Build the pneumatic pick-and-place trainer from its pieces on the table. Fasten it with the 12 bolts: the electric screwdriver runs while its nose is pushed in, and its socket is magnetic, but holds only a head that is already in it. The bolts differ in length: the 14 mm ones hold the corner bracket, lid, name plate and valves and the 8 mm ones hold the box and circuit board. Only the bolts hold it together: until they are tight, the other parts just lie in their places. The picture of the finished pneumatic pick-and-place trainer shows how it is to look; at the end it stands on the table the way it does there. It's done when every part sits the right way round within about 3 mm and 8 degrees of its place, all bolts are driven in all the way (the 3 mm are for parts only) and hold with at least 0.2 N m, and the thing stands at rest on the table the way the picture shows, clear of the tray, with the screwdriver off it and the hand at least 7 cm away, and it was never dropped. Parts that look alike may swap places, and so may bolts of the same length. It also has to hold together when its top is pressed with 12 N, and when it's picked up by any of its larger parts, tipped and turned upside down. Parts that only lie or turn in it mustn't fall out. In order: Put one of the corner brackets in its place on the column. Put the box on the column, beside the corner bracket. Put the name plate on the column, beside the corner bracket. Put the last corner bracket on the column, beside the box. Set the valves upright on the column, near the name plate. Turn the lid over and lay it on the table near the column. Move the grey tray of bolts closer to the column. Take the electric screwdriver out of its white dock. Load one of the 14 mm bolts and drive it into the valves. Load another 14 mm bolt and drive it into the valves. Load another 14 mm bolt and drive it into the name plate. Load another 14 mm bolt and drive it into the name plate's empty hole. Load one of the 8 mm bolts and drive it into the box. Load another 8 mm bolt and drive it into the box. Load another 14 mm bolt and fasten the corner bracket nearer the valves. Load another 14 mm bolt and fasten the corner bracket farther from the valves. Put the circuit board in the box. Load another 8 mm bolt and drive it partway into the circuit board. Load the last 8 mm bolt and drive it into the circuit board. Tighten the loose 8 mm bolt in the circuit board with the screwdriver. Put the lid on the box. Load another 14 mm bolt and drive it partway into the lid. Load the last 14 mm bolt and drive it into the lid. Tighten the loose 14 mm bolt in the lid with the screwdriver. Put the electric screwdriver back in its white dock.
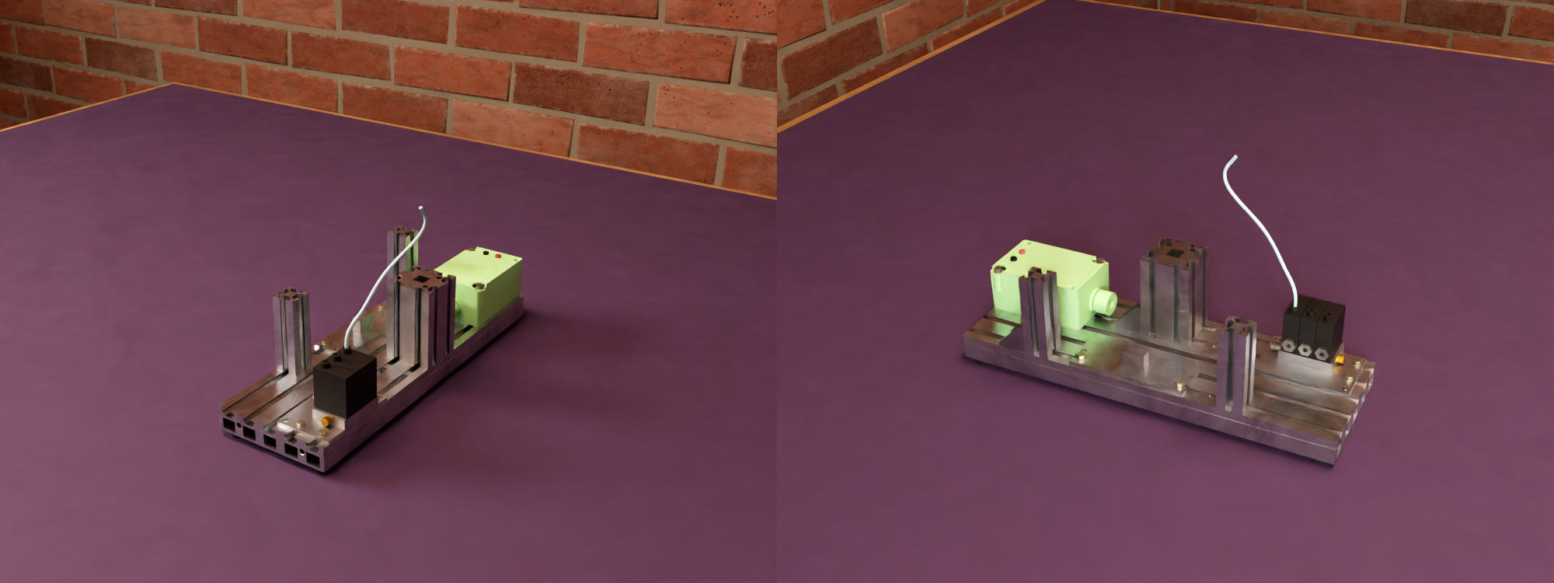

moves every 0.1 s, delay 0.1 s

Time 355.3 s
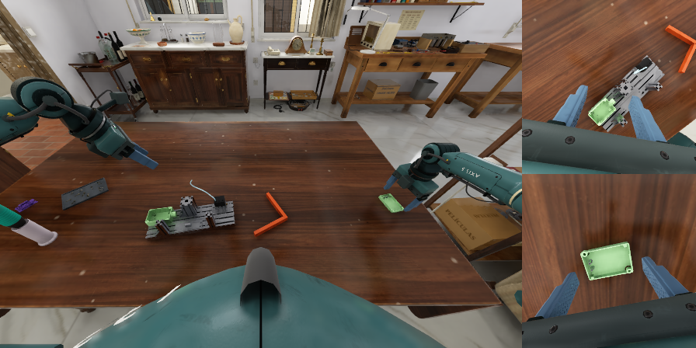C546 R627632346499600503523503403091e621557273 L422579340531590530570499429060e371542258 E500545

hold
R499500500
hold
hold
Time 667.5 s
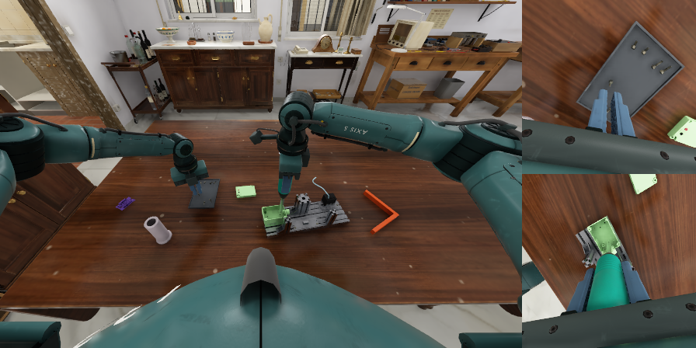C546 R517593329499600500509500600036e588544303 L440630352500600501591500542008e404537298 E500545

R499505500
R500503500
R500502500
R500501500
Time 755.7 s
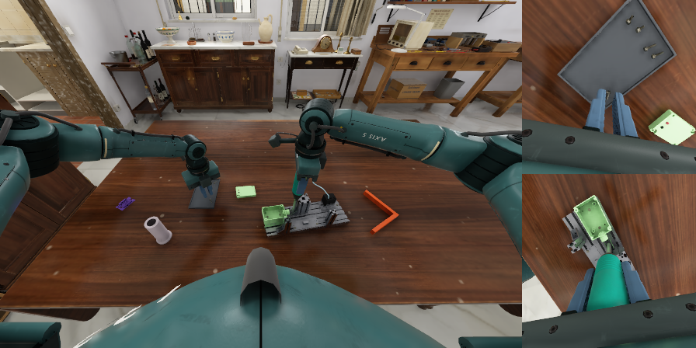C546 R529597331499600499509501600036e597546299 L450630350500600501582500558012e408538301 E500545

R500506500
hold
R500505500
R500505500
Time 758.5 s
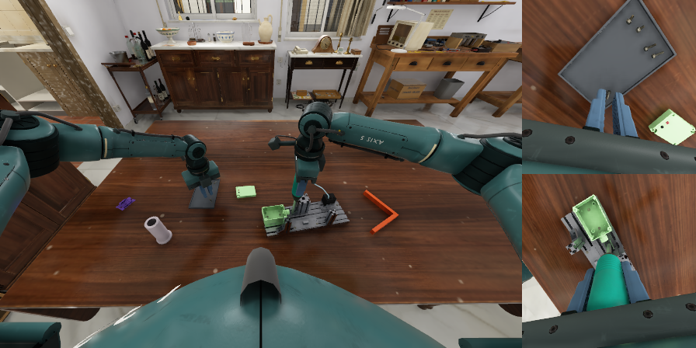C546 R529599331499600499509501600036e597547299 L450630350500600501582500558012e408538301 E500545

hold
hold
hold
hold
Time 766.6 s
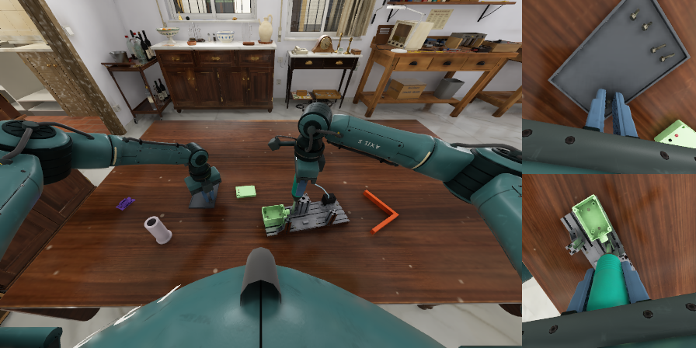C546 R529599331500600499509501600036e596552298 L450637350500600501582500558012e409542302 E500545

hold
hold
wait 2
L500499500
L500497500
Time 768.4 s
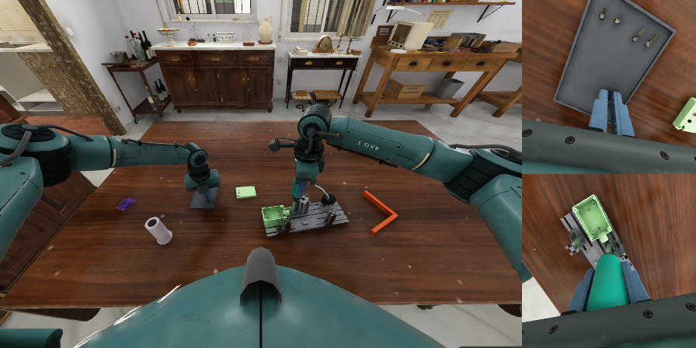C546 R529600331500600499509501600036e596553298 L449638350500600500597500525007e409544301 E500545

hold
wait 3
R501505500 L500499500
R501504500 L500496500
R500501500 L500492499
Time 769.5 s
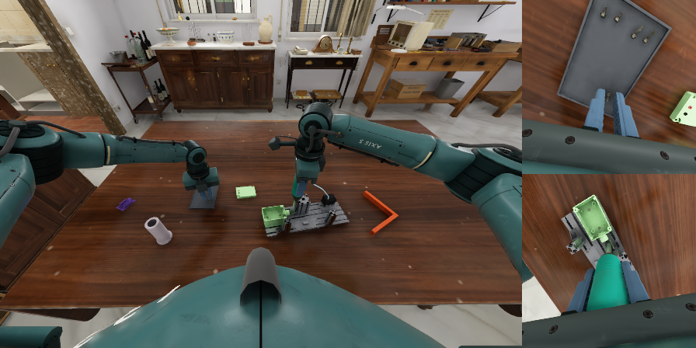C546 R529598331499600499509501600036e596551298 L449633348500600500597500525013e406540299 E500545

R500476500 L501495493
R499480501 L501498496
R500487500
R500493499
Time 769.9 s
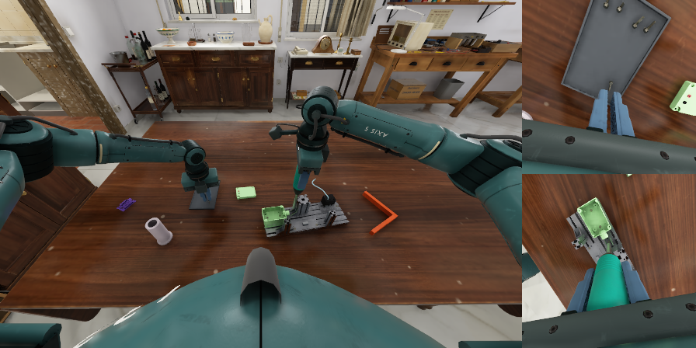C546 R528590331499600499509501600036e596548299 L450632346500600500597500525007e405539299 E500545

hold
hold
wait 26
L500501500
L500503500
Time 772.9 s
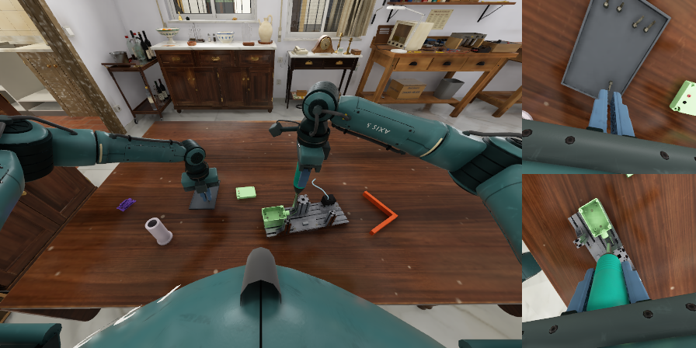C546 R529589331499600499509501600036e596547299 L450632346500600500597500525007e405539299 E500545

L500507499
L500511499
L500512499
L500511500
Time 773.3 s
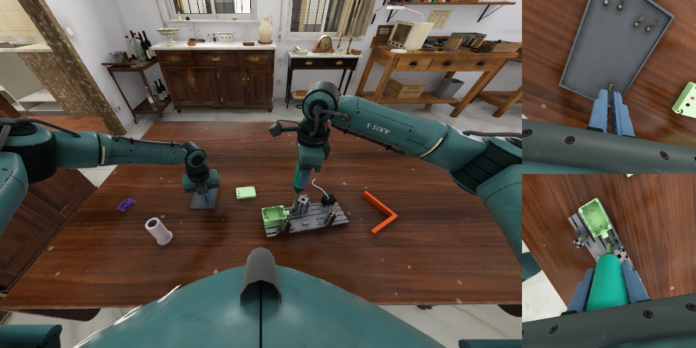C546 R529589331499600499509501600036e596547299 L450634346500600500597500525007e406540300 E500545

L500509500
L500506500
L500504500
L500502500
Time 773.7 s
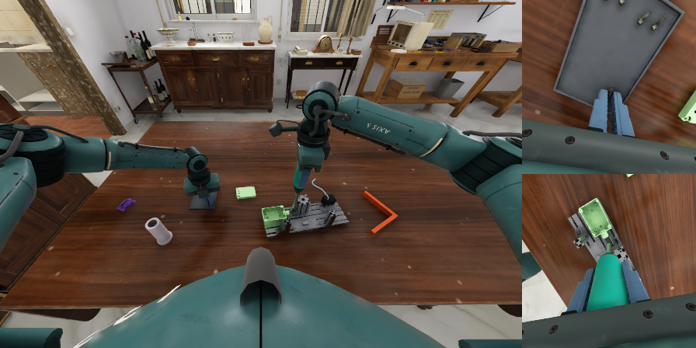C546 R529589331499600499509501600036e596547299 L450638346500600500597500525007e407543300 E500545

L500501499500500500493
hold
hold
hold
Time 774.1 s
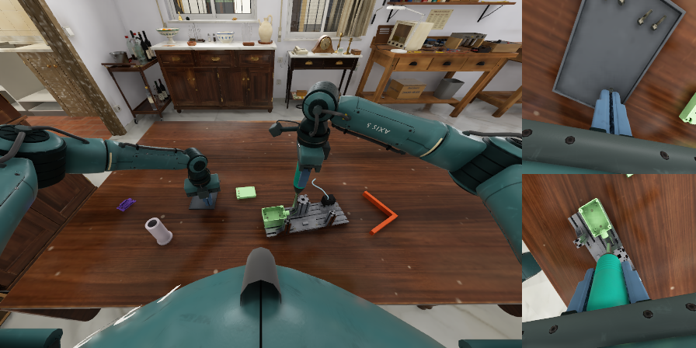C546 R529589331499600499509501600036e596548299 L450639345500600500597500525002e407543300 E500545

R500497500 L500499500
R500494500 L500497500
R500489501 L500491500
R500484501500501500500 L500485500501501499500
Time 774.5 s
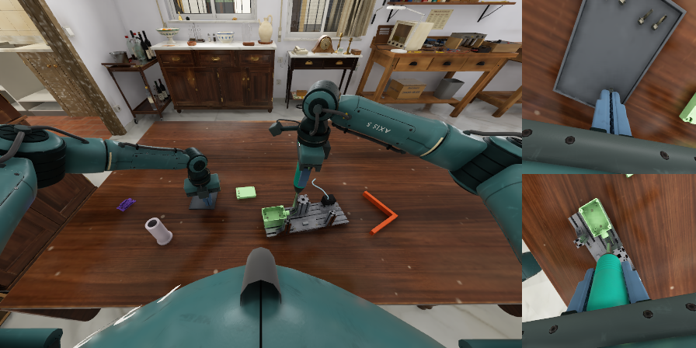C546 R529588331499600499509501600036e596547299 L450638345500600500597500525002e406542300 E500545

R498480505500504500500e497482504 L502479502504504498500
R495479511500509500500 L504476503508507495500e486484492
R492482520500515500500 L509475505513512492500
R489487527501520500500 L515477508518517489500
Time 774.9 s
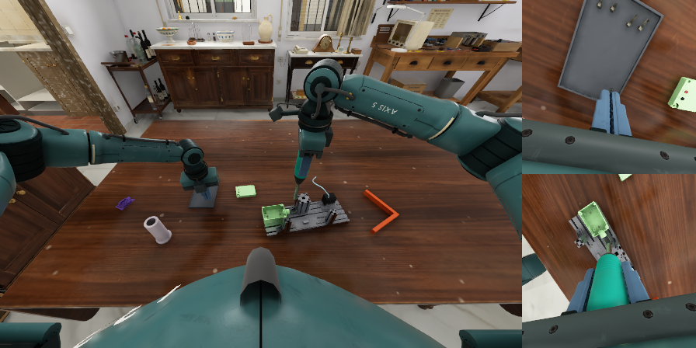C546 R528580333499600499515501599036e594539300 L451629346504600506598495520002e402537297 E500545

R487494533500525499500 L523484509522521487500
R486494537500527499500 L530486512524523486500
R485495538501528500500 L537491512524523486500
R486496537501527500500 L542494512524523485500
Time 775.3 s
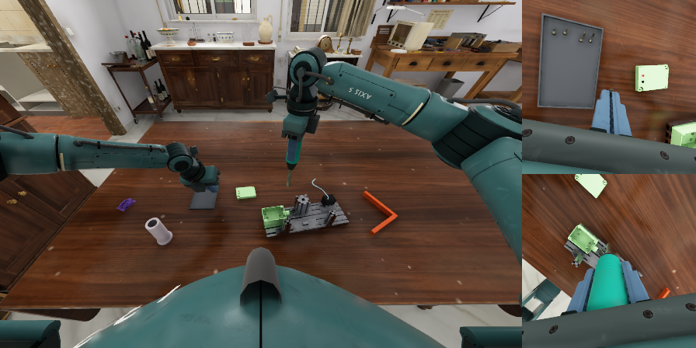C546 R523578346500600499547501588036e584537305 L460623350526592531596477487002e395537292 E500545

R487500532501525500500 L546497513525523485500
R490504527501521500500 L549500514525523485500
R493507519501514500500 L553502514525523485500
R496509511501508500500 L554503514525524485500
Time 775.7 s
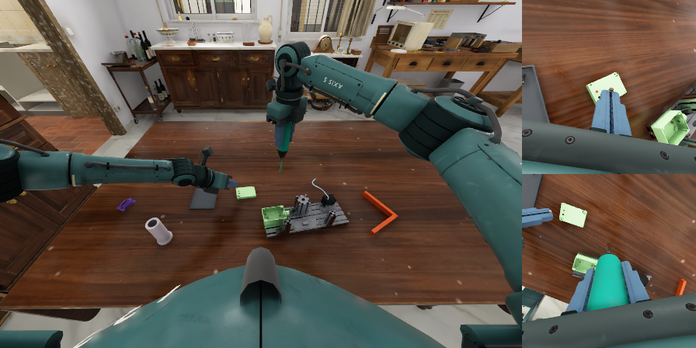C546 R517578361499600500577501564036e569536309 L481621356560565546576470443002e398549294 E500545

R498509505500504500500 L552503513525523485500
R500506502 L552503512525523485500
R500503500500500500500 L548502510523521486500
L542500508521519488500
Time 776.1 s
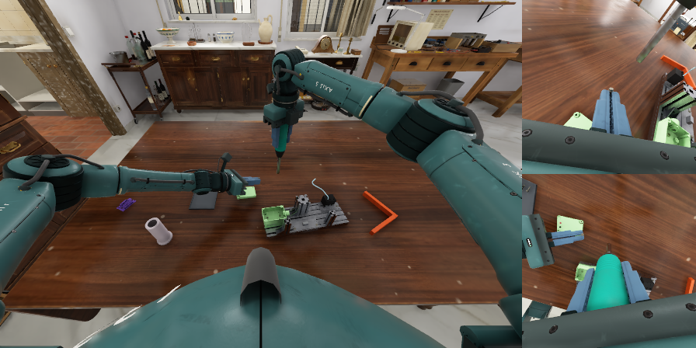C546 R516582363499600499580501560036e568537309 L503622362586534539546483413002e414561300 E500545

L532499505517515490500
L521499503512511493500
L511499502507506496500
L504500501
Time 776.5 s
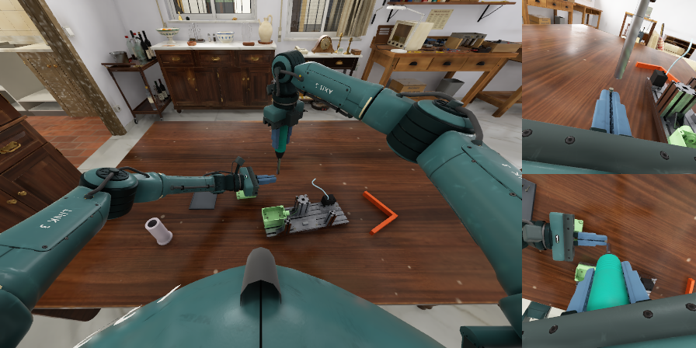C546 R516582363499600500580501560036e568537309 L515622364595515525526499403002e428568301 E500545

hold
hold
hold
hold
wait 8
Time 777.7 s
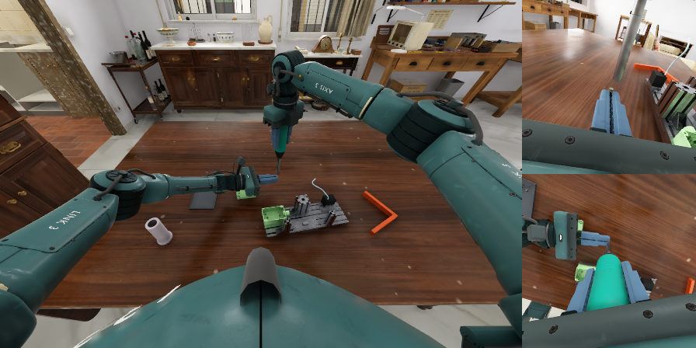C546 R516582363499600500580501560036e568537309 L516622364596515525525500403002e428569301 E500545

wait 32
R500500500
R500501501
R499503501
R498504502
R498504501
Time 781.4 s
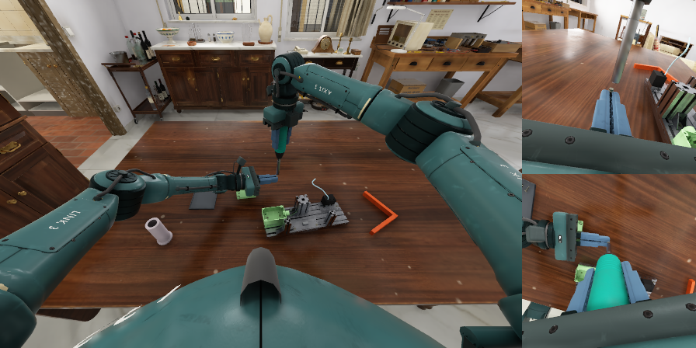C546 R516583363499600500580501560036e567538309 L516622364596515525525500403002e428569301 E500545

R499503501 L500499500
R500503500
hold
R500500500
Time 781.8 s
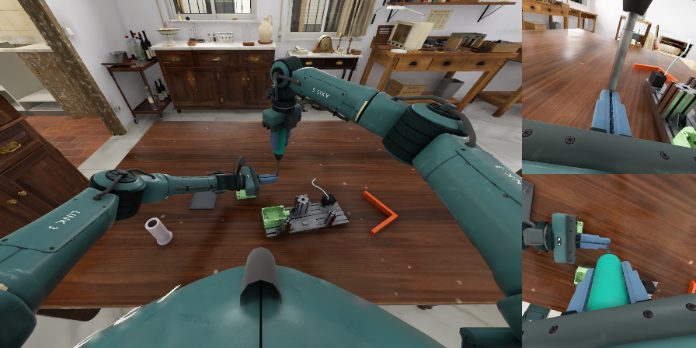C546 R516585364499600500580501560036e567539309 L516622364596515525525500403002e428568301 E500545

R500499500
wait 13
R500499500
R500500500
hold
R500500499500498500500
R500500499500495500500
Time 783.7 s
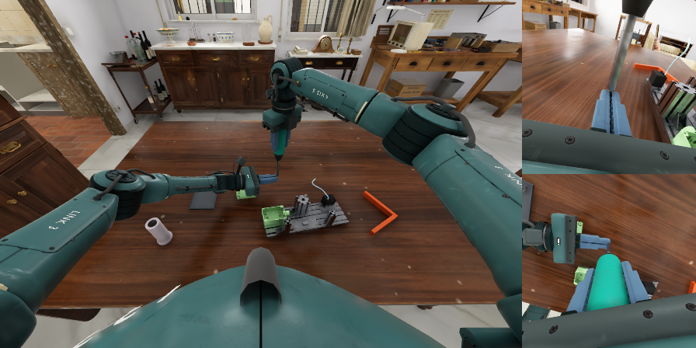C546 R516586364499600500579501561036e567539309 L516622364596515525526500403002e428568301 E500545

R500500500500492500500
R500500500500490500500
R500500500500489500500
R500500500500488500500
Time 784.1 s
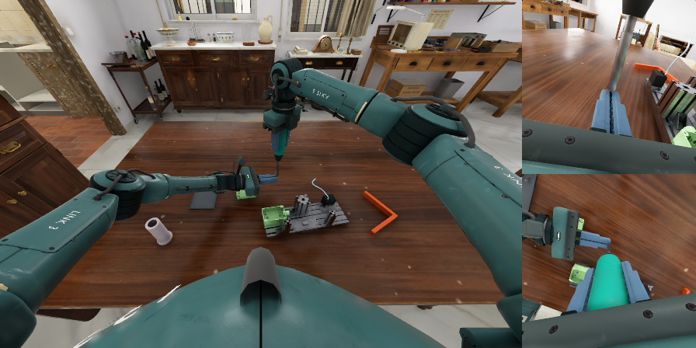C546 R516586364499600499570501571036e567539309 L516622364596515525526500403002e428568301 E500545

R500500500500488500500
R500500500500489500500
R500500499500488500500
R500500499500488500500
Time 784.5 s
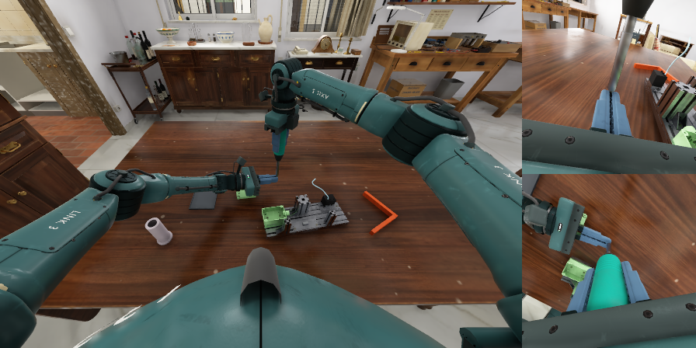C546 R516586364499600499559501581036e566539309 L516622364596515525526500403002e428568301 E500545

R500500500500489500500
R500499500500489500500
R500499500500489500500
R500499500500488500500
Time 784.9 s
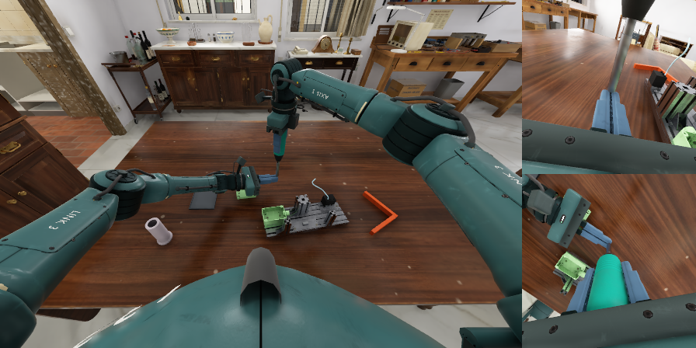C546 R516586364500600499543501590036e567539309 L516622364596515525526500403001e428568301 E500545

R500499500500488500500
R500499499500489500500
R500499499500489500500
R500499500500488500500
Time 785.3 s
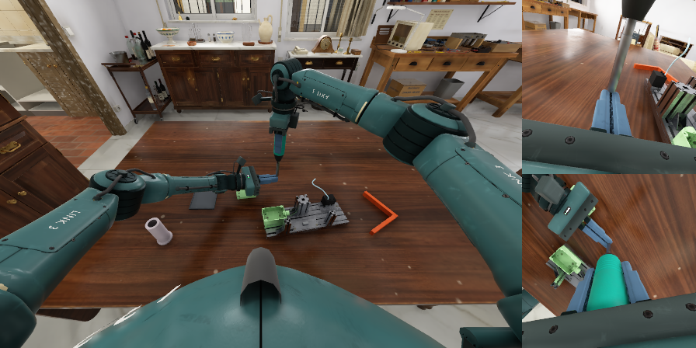C546 R516586364500600499527501596036e567539309 L516622364596515525525500403002e428568301 E500545

R499499500500489500500
R499499500500489500500
R500499500500488500500
R500499500500488500500
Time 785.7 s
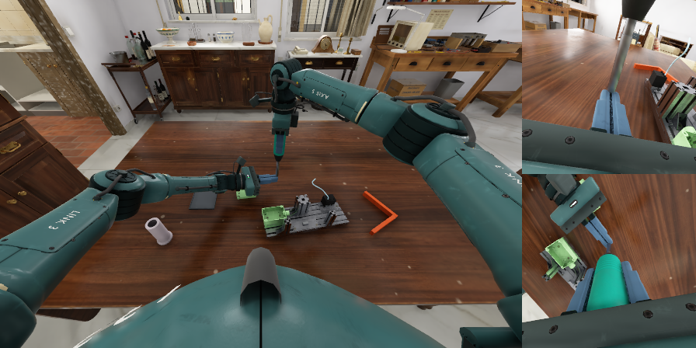C546 R516586364500600499510501599036e566538309 L516622364596515525526500403001e428568301 E500545

R500498500500489500500
R500498499500489500500
R500499499500489501500
R500499500500489501500
